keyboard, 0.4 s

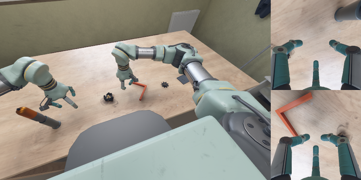R -62 496 390, -1 100 1, -95 -1 -30, 35, tips 0 -27 144, 21 12 143, -21 12 144. L -366 478 251, 0 100 -1, -88 0 -47, 83, tips 0 50 147, 43 -25 146, -43 -24 146. Base. Camera 1345, 0 82 57, 100 0 0

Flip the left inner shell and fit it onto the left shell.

R> d90 f1 w21 q20 z13 thumb 0 -16 7 index 21 12 10 middle -20 12 10
